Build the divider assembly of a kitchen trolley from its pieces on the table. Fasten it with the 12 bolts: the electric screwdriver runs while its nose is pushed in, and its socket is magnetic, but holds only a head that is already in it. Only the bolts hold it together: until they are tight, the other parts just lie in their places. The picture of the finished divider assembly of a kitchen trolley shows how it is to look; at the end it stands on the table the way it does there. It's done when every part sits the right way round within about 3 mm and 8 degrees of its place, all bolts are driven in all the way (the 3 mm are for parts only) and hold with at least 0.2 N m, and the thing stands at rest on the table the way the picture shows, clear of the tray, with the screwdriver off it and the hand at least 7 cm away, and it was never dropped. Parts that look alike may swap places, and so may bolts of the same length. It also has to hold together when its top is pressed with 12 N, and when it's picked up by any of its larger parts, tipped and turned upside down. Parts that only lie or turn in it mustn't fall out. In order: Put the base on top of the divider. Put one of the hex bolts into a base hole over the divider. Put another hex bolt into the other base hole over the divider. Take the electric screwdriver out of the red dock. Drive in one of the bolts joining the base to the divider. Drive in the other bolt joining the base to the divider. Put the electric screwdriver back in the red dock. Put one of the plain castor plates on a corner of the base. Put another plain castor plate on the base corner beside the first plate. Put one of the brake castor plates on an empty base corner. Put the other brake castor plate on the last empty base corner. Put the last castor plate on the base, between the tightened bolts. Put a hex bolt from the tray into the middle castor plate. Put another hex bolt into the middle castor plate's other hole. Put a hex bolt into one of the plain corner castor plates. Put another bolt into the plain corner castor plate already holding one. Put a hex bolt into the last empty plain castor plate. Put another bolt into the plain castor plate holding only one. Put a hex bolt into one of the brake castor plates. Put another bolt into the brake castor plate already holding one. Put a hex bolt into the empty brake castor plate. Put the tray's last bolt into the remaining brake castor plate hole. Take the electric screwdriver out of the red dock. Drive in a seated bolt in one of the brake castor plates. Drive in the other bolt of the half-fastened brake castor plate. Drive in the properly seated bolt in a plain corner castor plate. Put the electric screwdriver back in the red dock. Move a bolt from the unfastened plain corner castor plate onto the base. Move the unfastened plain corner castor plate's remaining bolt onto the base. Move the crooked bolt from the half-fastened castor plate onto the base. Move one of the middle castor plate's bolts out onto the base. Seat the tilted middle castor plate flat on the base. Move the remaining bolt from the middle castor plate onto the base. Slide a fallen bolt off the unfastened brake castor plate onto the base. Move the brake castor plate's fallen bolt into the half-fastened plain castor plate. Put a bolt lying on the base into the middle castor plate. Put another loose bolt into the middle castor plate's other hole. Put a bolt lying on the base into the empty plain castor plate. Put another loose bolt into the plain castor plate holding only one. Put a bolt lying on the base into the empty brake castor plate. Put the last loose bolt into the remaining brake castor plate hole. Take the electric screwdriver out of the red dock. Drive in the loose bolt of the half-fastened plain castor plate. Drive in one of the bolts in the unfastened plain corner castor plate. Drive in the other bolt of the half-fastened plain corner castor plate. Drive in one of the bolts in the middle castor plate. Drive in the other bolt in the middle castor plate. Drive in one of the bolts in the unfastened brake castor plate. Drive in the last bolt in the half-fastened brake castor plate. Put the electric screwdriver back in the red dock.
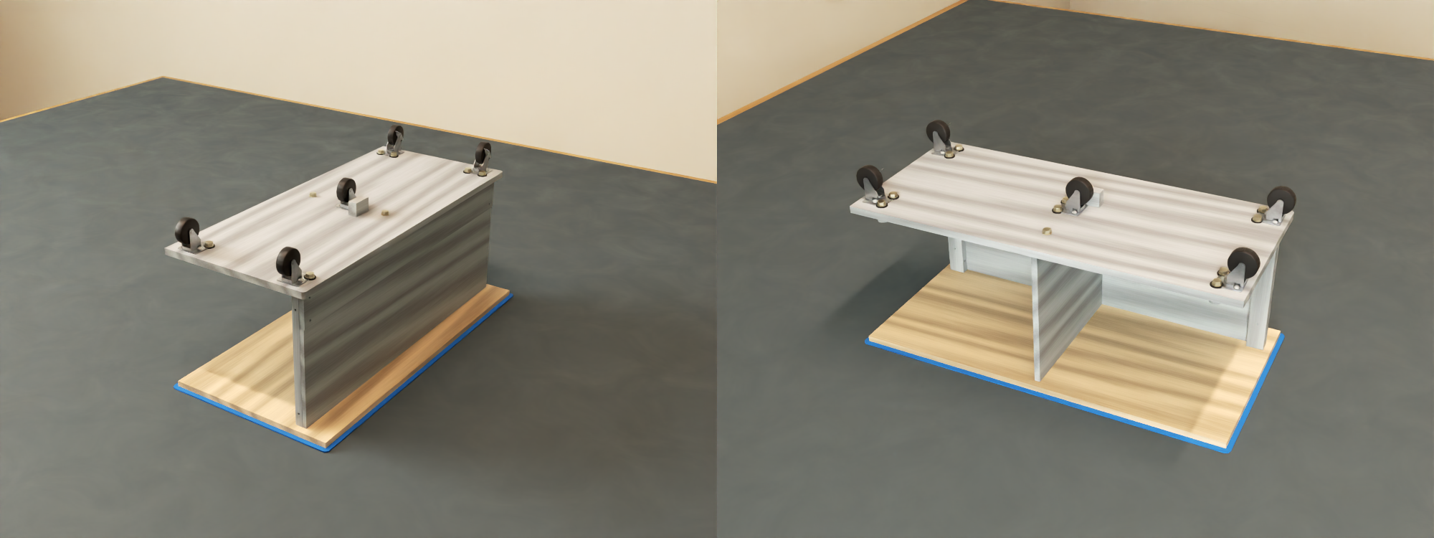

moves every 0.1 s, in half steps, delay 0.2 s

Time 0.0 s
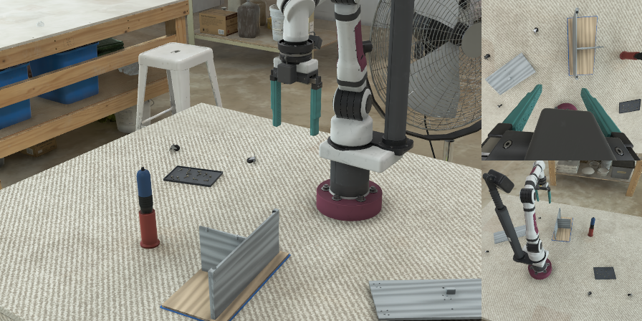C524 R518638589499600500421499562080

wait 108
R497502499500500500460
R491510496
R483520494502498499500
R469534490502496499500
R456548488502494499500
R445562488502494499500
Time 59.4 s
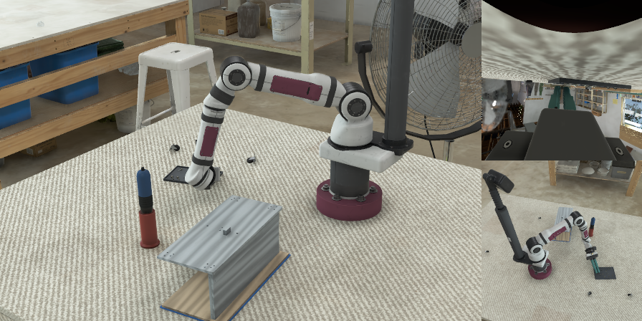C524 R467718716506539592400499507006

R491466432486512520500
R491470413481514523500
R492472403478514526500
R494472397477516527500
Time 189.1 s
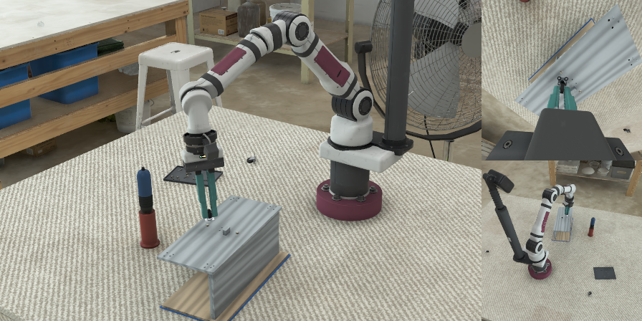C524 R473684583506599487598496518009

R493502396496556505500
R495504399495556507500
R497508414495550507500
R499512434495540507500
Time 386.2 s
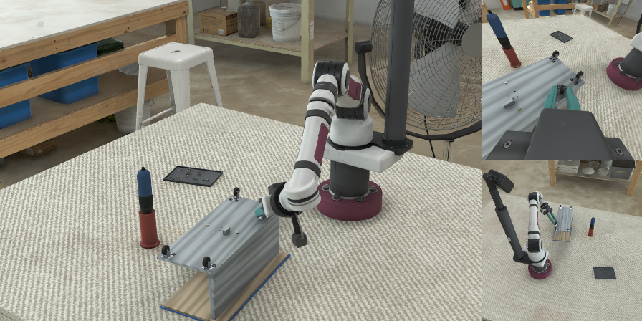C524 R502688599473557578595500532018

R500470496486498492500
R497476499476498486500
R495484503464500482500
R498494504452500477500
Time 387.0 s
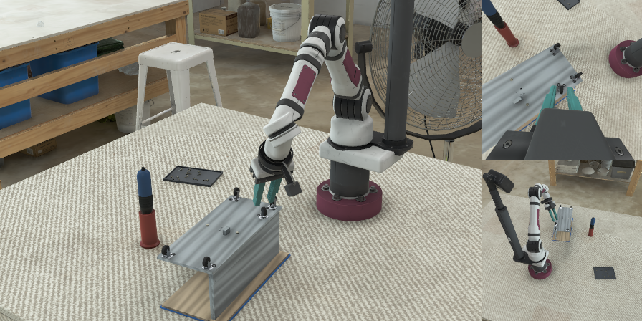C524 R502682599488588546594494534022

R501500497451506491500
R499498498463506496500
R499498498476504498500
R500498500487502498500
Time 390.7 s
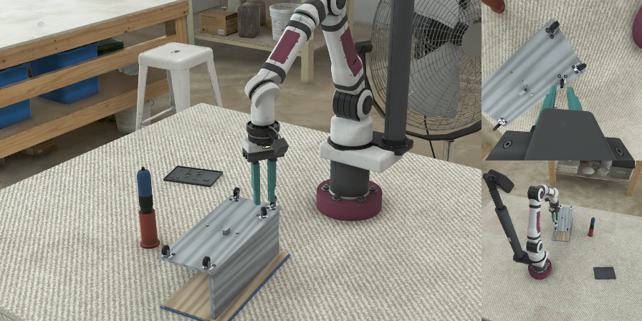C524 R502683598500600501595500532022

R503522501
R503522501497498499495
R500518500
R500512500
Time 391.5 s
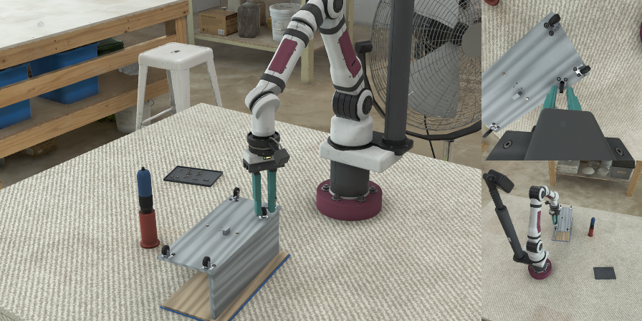C524 R502689598500600499594500534020

hold
hold
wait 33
R500496500
R497490499500502500500
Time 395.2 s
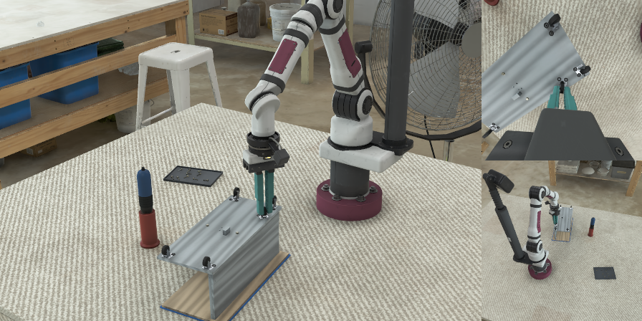C524 R502689598500600499594500534009

R490484494501510502500
R480482489503518501500
R465482483503530501500
R453484479500542500500
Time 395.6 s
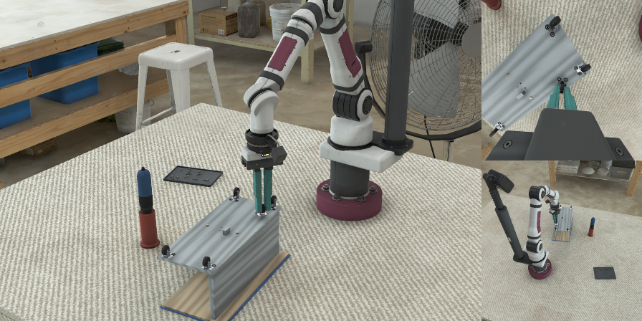C524 R501687597500600500596500529009

R442490476499552503500
R436496472499558503500
R436500470499560503500
R442502471499556503500
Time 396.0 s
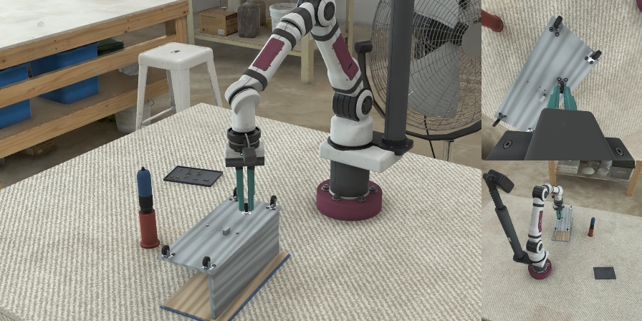C524 R491684593500600501600500497009

R453504474498548501500
R466504478498538501500
R480504486498524501500
R491504492498514501500
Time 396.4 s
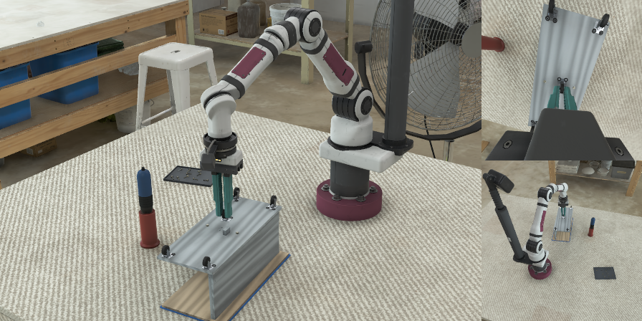C524 R480684587501600501592500460009

hold
hold
R500500500
hold
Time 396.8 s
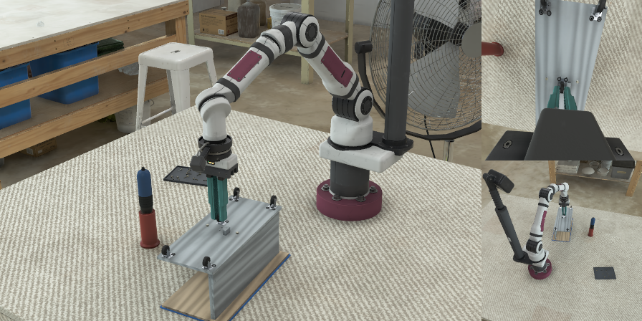C524 R478685585500600500587500452009

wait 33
R500502500
R500504500501500502500
R500506500504500502500
R500508500504498502500
R502508499
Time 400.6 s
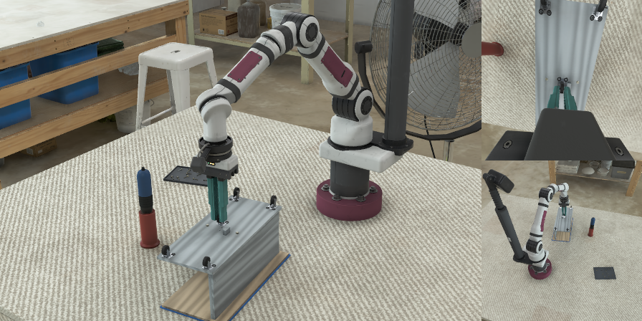C524 R478686585500600501588501452009

R502508499
R502506499
R502506499
R501504497
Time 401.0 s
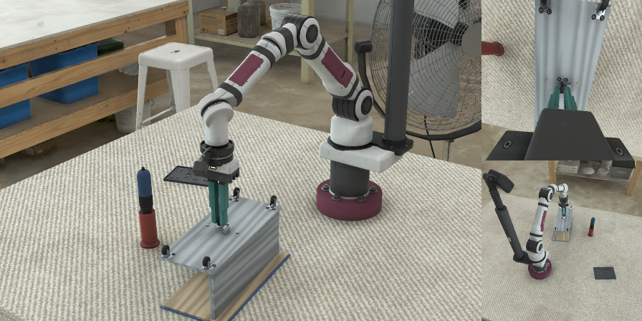C524 R478687585499600502588502452009

R501502497
hold
hold
hold
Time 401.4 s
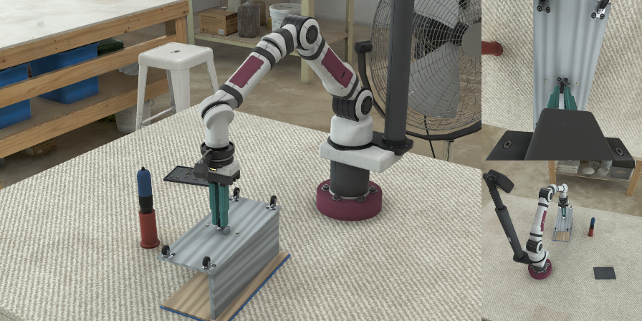C524 R479688584499600502588502452009

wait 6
R500502500
R500504500
R500504500
R500504500
R500506500
hold
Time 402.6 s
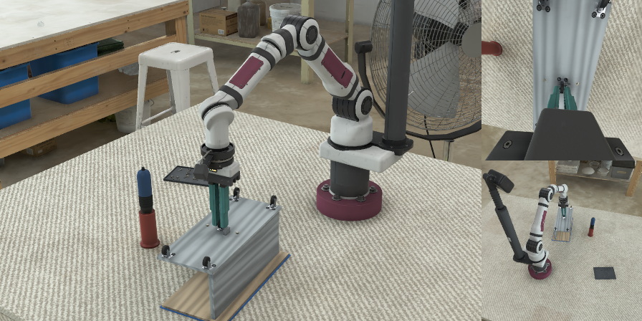C524 R479689584499600502588502452009

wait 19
R500502500
hold
hold
hold
hold
hold
hold
hold
hold
hold
hold
hold
hold
hold
R500502500500500500514
R500502500500500500507
hold
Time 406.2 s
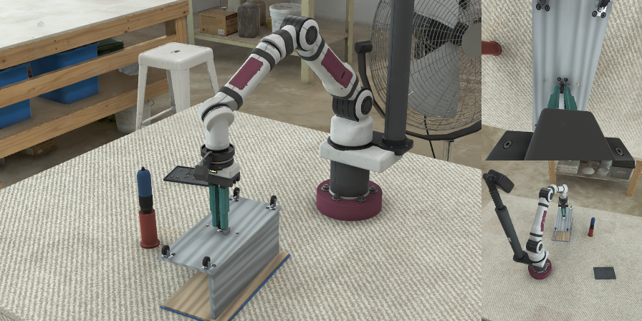C524 R479689584499600502588502452009

hold
hold
R500494500
R500486500500500500510
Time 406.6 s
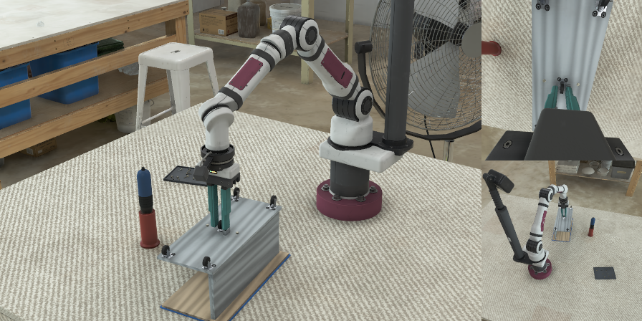C524 R479689584499600502588502452016

R500474500
R500468500
R500470500
R500480500
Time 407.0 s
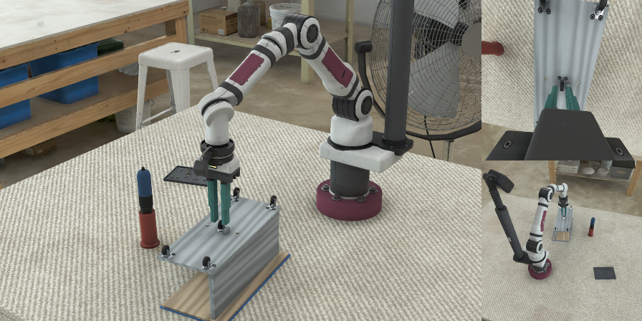C524 R479686584499600502588502452023

R500490500
hold
hold
hold
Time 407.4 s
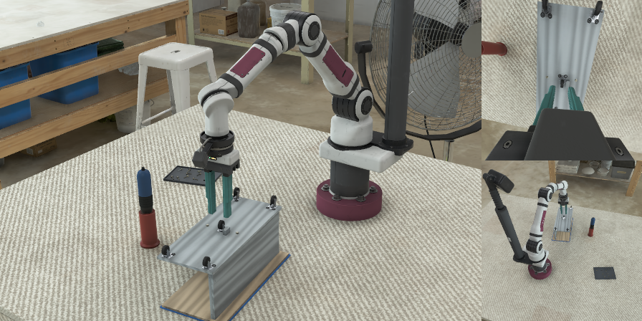C524 R479682584499600502588502452026

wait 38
R500500500500500500494
R497498506497502499500
R492496514491502496500
R485492530481502495500
R479490547471504494500
R472490564462508494500
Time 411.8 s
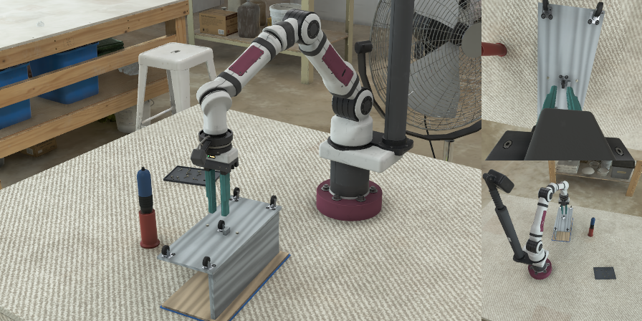C524 R478682586500600499587499452020

R467492579457510497500
R465500587457514502500
R465510592461518504500
R466520593465520507500
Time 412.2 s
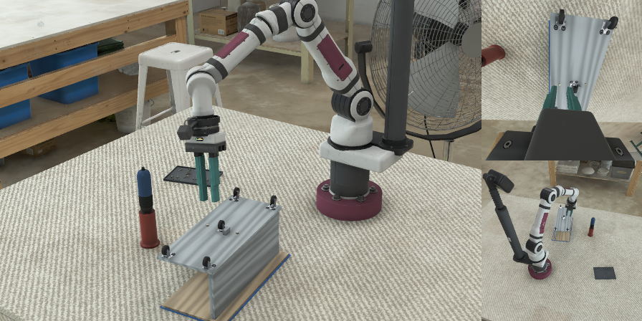C524 R472680598503596473585483450020

R468528592467522510500
R470532591471526514500
R468534592475530517500
R471534593479534519500
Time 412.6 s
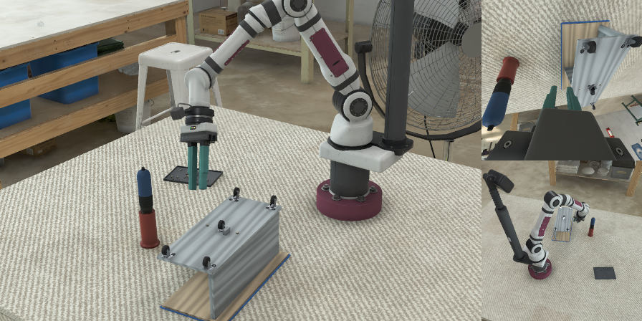C524 R465683618494584447578471445020

R473534597481538520500
R477534596484542521500
R482532596487544521500
R486532596492546523500
